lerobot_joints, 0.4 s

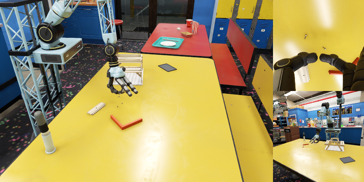R joints 2 38 -17 132 -14 0 27, 544 -195 56, 15 -22 -96, 87 -44 23, 4, tips 0 -15 158, 30 122 159, 0 13 160, -30 124 157. Torso joints 509. Base. Camera 826 -1326 729, -12 86 -49, 99 14 -1
{"j1.pos": 1.6, "j2.pos": 37.6, "j3.pos": -17.1, "j4.pos": 132.3, "j5.pos": -13.5, "j6.pos": -0.3, "j7.pos": 27.3, "grip.pos": 3, "thumb_x.pos": 0.0, "thumb_y.pos": -14.6, "thumb_z.pos": 157.7, "index_x.pos": 30.3, "index_y.pos": 122.0, "index_z.pos": 159.5, "middle_x.pos": 0.0, "middle_y.pos": 12.6, "middle_z.pos": 159.8, "ring_x.pos": -30.3, "ring_y.pos": 124.2, "ring_z.pos": 156.8, "t1.pos": 508.7, "forward.pos": 0.0, "left.pos": 0.0, "turn_left.pos": 0.0}

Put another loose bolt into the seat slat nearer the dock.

{"j1.pos": 3.0, "j2.pos": 39.8, "j3.pos": -21.2, "j4.pos": 133.2, "j5.pos": -31.0, "j6.pos": -10.2, "j7.pos": 13.7, "grip.pos": 3, "thumb_x.pos": 0.0, "thumb_y.pos": -14.7, "thumb_z.pos": 157.8, "index_x.pos": 30.3, "index_y.pos": 125.6, "index_z.pos": 155.9, "middle_x.pos": 0.0, "middle_y.pos": 11.9, "middle_z.pos": 159.8, "ring_x.pos": -30.3, "ring_y.pos": 124.4, "ring_z.pos": 156.6, "t1.pos": 511.3, "forward.pos": 0.0, "left.pos": 0.1, "turn_left.pos": 0.0}
